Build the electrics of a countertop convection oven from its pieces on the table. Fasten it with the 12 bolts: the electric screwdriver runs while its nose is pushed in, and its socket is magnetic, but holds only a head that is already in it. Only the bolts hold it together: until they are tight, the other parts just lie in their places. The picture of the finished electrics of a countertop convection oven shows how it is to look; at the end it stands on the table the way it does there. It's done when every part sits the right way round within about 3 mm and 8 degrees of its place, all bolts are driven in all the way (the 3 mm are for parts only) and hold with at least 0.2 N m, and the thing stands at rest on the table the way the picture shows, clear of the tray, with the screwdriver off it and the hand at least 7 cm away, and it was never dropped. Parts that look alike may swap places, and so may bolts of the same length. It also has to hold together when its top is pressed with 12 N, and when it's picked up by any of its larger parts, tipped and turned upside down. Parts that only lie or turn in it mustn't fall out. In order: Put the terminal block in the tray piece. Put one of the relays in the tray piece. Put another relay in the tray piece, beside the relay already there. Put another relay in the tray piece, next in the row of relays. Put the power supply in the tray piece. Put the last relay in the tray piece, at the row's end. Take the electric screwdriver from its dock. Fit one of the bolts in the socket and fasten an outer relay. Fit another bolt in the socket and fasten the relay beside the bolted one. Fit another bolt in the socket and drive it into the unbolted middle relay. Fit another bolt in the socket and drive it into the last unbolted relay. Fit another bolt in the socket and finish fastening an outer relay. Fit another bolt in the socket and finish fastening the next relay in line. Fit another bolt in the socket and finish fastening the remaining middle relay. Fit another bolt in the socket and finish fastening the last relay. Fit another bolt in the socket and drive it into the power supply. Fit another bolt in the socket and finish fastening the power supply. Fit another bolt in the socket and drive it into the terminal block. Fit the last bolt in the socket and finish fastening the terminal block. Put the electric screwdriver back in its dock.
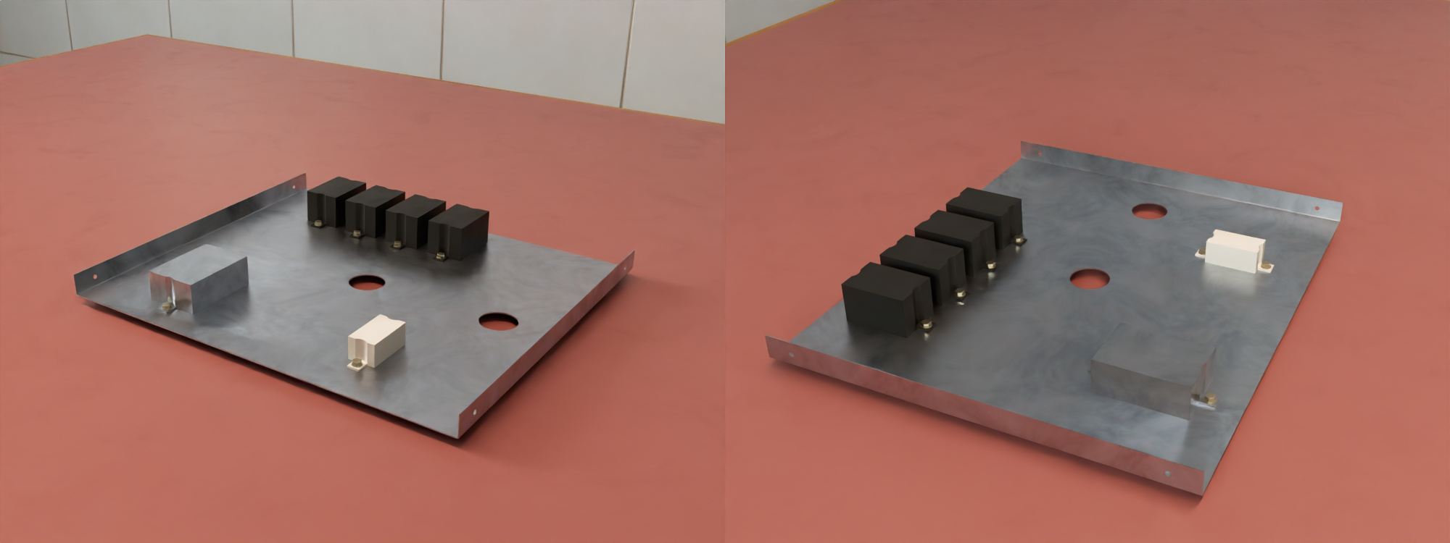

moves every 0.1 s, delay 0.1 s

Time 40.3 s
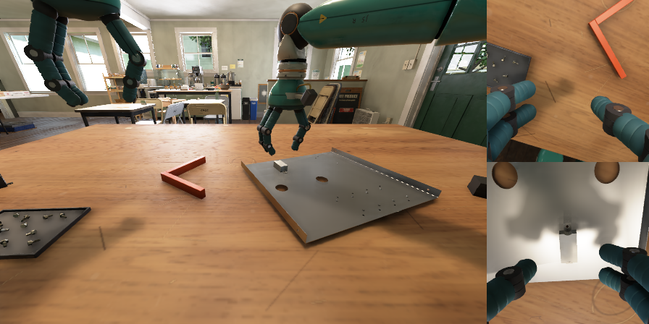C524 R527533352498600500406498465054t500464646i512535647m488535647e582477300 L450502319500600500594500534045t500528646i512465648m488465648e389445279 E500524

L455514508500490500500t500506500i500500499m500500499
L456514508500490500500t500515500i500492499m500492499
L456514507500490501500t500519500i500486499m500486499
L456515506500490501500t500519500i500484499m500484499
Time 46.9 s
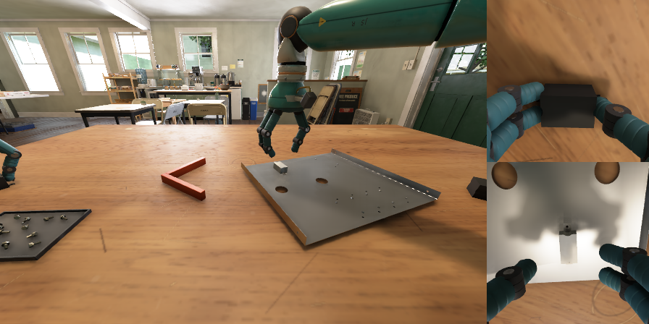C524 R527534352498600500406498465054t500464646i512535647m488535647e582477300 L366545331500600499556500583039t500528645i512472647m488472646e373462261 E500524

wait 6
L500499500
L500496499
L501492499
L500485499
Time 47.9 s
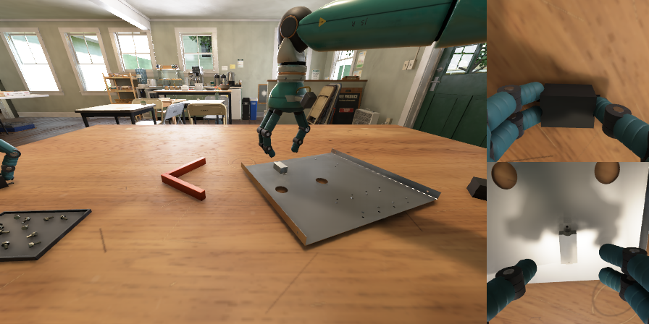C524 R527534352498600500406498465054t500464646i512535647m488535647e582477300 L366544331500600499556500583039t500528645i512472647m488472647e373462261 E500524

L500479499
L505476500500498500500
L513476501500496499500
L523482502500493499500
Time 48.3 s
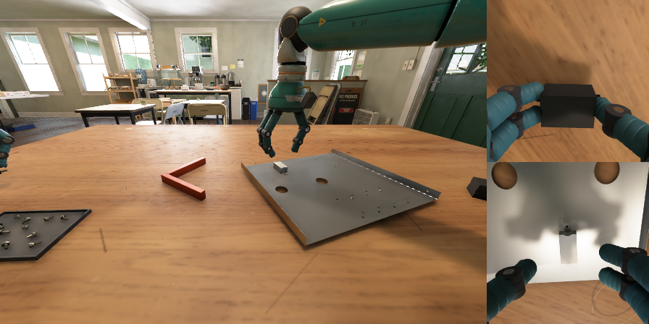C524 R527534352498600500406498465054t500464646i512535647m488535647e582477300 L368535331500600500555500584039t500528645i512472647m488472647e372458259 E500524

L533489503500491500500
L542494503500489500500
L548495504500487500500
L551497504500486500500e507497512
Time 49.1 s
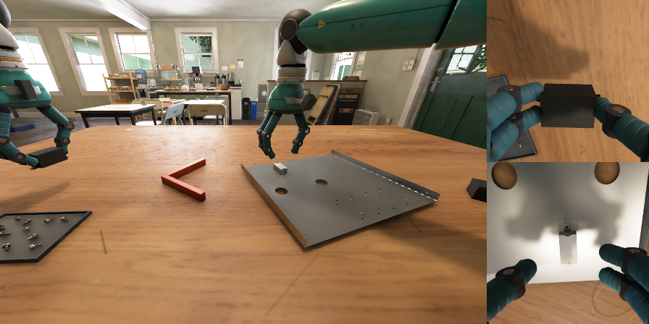C524 R527535352498600500406498465054t500464646i512535647m488535647e582478300 L405530333500600500522500598039t500528645i512472647m488472647e376456265 E500524

L551495502500486500500
L549497504500486500500
L547497506500486499500e519501524
L549496506500486499500
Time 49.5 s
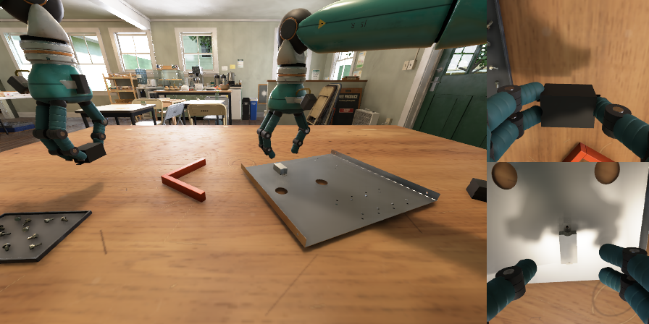C524 R527535352498600500406499465054t500464646i512535647m488535647e582478300 L427528334500600500501500600039t500528645i512472647m488472647e382458273 E500524

L552494505500486500500
L551492504500486500500t500490498
L547496503500486500500
L542497503500488500500
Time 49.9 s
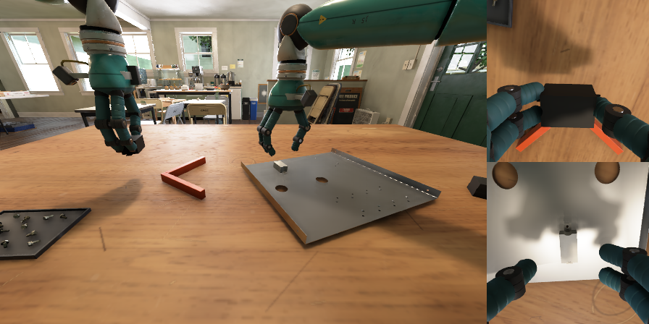C524 R527534352498600500406498465054t500464646i512535647m488535647e582477300 L448524336500600499480501598039t500528645i512472647m488472647e392457284 E500524

L537497504500490500500
L527498502500493500500
L516498500500495500500
L506499500
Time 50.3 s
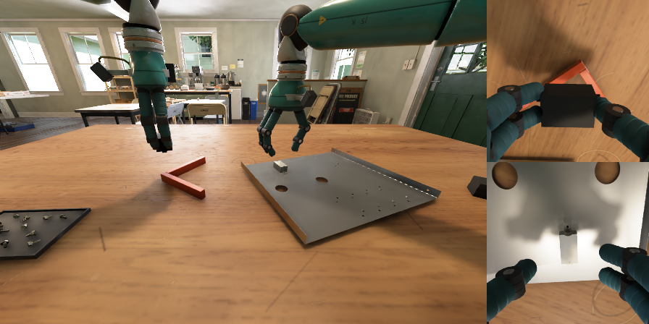C524 R527534352498600500406498465054t500464646i512535647m488535647e582477300 L462523337500600499467501594039t500528645i512472647m488472647e403458292 E500524

hold
hold
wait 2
B499499500
B496494500
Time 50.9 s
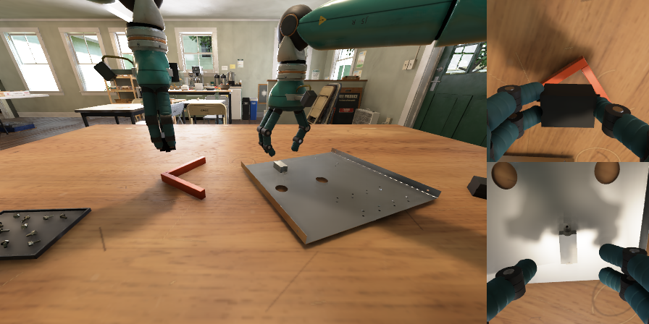C524 R527534352498600500406498465054t500464646i512535647m488535647e582477300 L463523337500600499466501594039t500528645i512472647m488472647e404458293 E500524

B492488500
B488481500
B485475500
L502499499 B482471500
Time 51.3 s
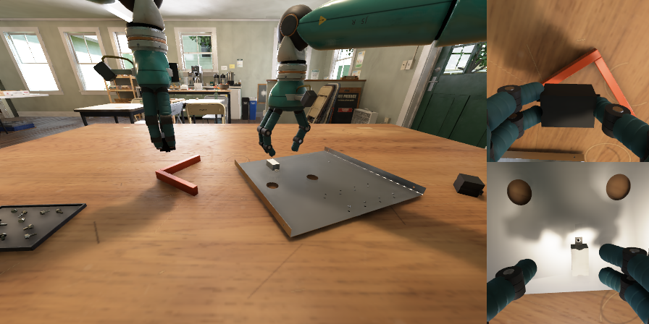C524 R527534351499600500406499466054t500464646i512535647m488535647e580478299 L462523337500600499467501594039t500528645i512472647m488472647e401458293 E500524

B479468500
B478466500
B478466500
B479468500
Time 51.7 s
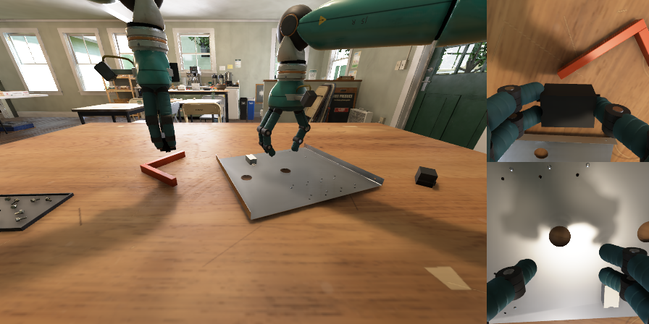C524 R528533354498600500406498465054t500464646i512535647m488535647e581476303 L464522339500600499466501594039t500528645i512472647m488472647e403457295 E500524

B481470500
B484474500
B487479500
B490486500
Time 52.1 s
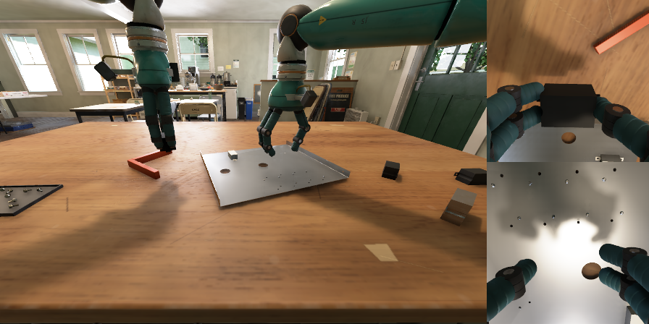C523 R526533348498600500406498465054t500464646i512535647m488535647e579477297 L462522333500600499466500594039t500528645i512472647m488472647e401457289 E500524

B494492500
B499497500
B501496500
B500491500
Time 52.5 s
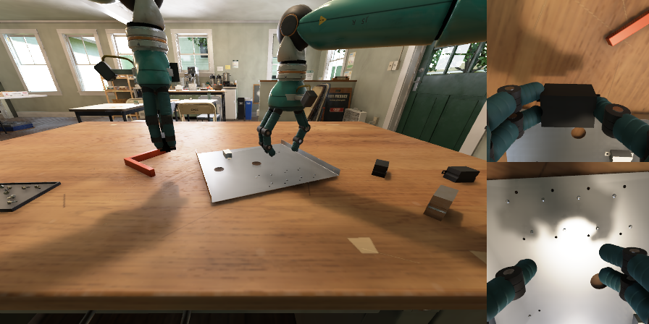C524 R525534352498600500406498466054t500464646i512535647m488535647e579477300 L461523337500600499466500594039t500528645i512472647m488472647e401458293 E500524

B500484500
B500479500
B500475500
B500471500
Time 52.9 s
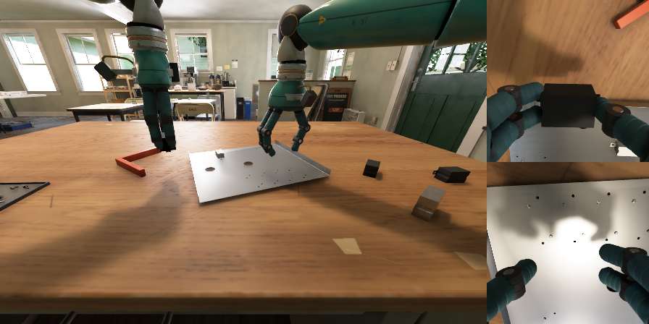C524 R525535351498600500406499465054t500464646i512535647m488535647e578479299 L461525336500600499466501594039t500528645i512472647m488472647e400460291 E500524

B500468500
B500466500
B500465500
B500464500
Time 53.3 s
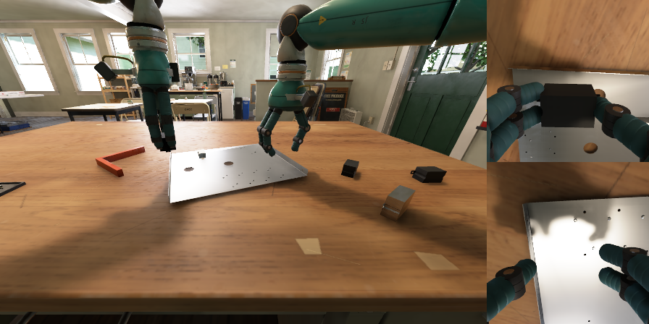C524 R525535351498600500406498465054t500464646i512535647m488535647e578478299 L461524336500600499466501594039t500528645i512472647m488472647e400459292 E500524

B500464500
B500465500
B500467500
B500470500
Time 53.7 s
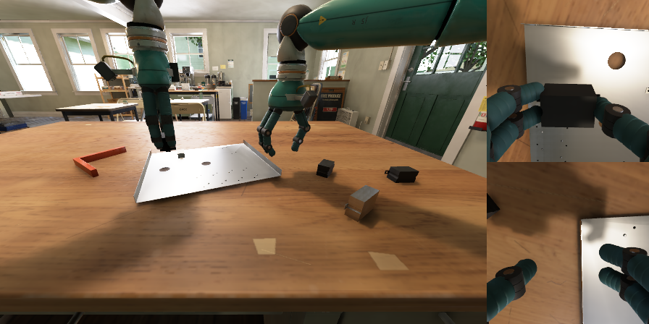C524 R525533352498600500407498464054t500464646i512535647m488535647e578477300 L461522336500600499465501594039t500528645i512472647m488472647e400457291 E500524

L499500500 B500473500
B500477500
B500482500
B500487500
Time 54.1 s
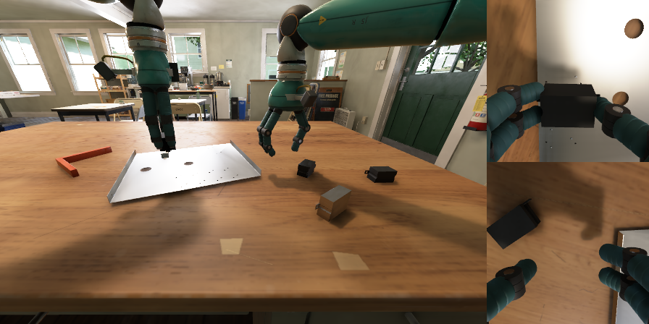C524 R524535352498600500406498466054t500464646i512535647m488535647e577478300 L460524338500600499466501594039t500528645i512472647m488472647e399459293 E500524

B500493500
hold
Lt500490497
hold
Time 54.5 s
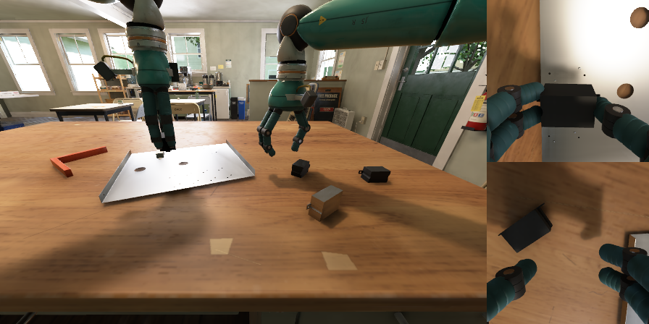C523 R524534353498600500407498464054t500464646i512535647m488535647e580477302 L460523337500600499464501593039t500528645i512472647m488472647e401458291 E500524

hold
hold
hold
hold
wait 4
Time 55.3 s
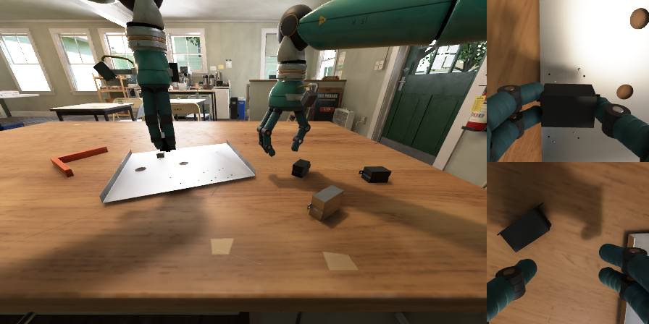C523 R524533353498600500407498464054t500464646i512535647m488535647e580477302 L460523337500600499464501593038t500527645i512472647m488472647e402458291 E500524

hold
L500502500
L501507500
L502512499
L504516499
L503519499
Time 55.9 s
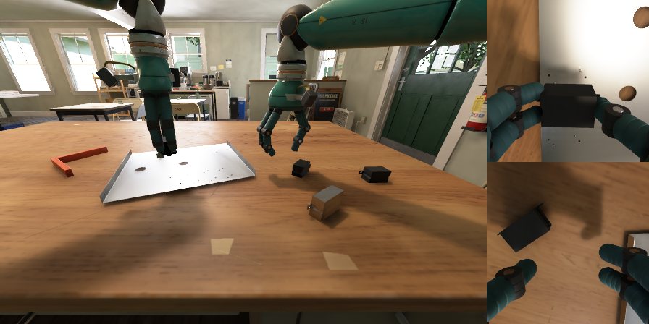C523 R524534353498600500407498464054t500464646i512535647m488535647e580477302 L461526336500600499464501593038t500527645i512472647m488472647e402459291 E500524

L501520500
L500516500
L499511500
L499506500
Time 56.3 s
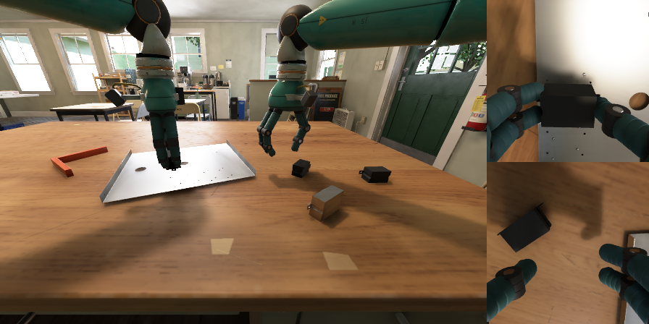C523 R524534353498600500407498464054t500464646i512535647m488535647e580477302 L461533336500600499464501593038t500527645i512472647m488472647e403463292 E500524

hold
hold
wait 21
L500501501
L500503501
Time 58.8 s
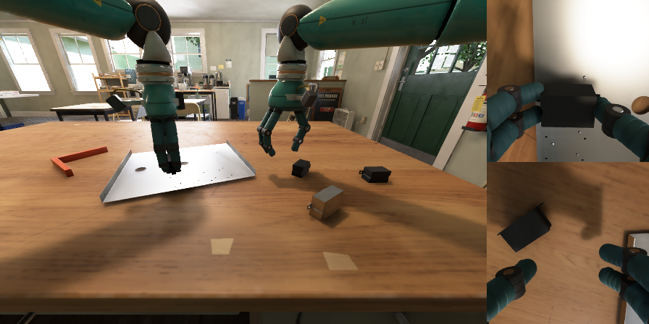C523 R524533353498600500407498464054t500464646i512535647m488535647e580477302 L461535336500600499464501593038t500527645i512472647m488472647e403464292 E500524

L500504500
L499505500500501500500
L499506500
L499507500500501500500
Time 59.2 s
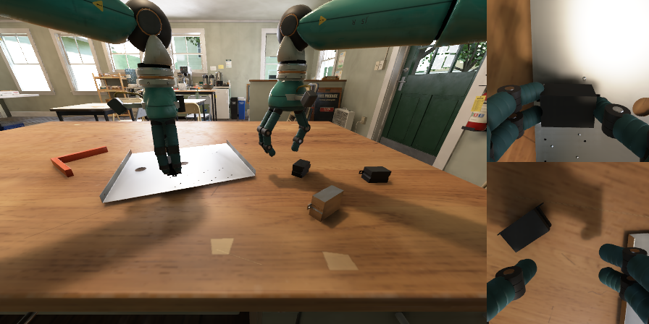C523 R524533353498600500407498464054t500464646i512535647m488535647e580477302 L461537337500600499465501594038t500527645i512472647m488472647e403465292 E500524

L500506499
L500505499500501500500
L500504499
L500504500
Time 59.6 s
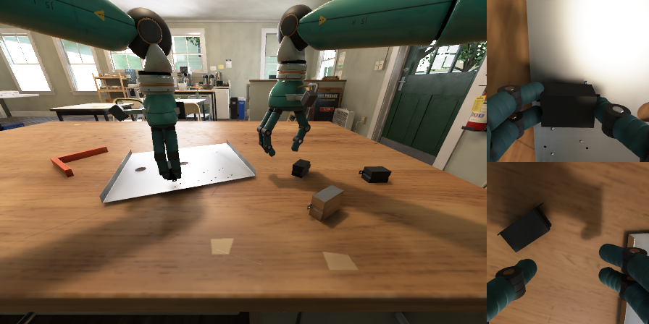C523 R524533353498600500407498464054t500464646i512535647m488535647e580477302 L461539336500600499466501594038t500527645i512472647m488472647e403466292 E500524

L500505500
L499505500
L500504500
L500503501
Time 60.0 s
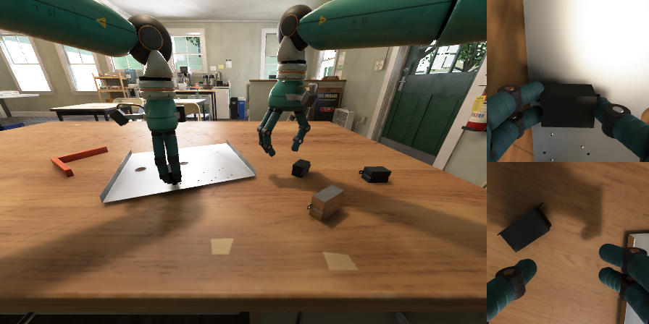C523 R524534353498600500407498464054t500464646i512535647m488535647e580477302 L461541336500600499466501594038t500527645i512472647m488472647e403467292 E500524

L500503501
L500503500
L500503500
Lm500507499
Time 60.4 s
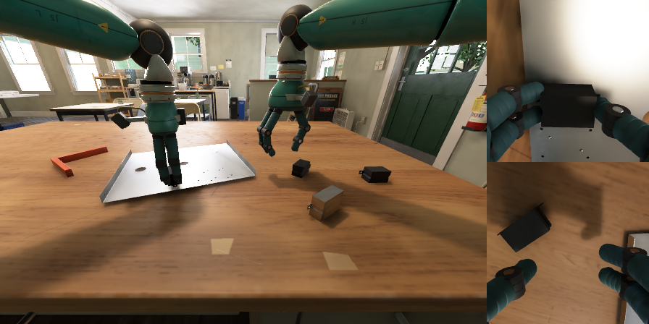C523 R524533353498600500407498464054t500464646i512535647m488535647e580477302 L461543336500600499466501594038t500527645i512472647m488472646e403468292 E500524

L499503500
Lt500490498i500510498m500508499
L500503499
Lt500491498m500508498
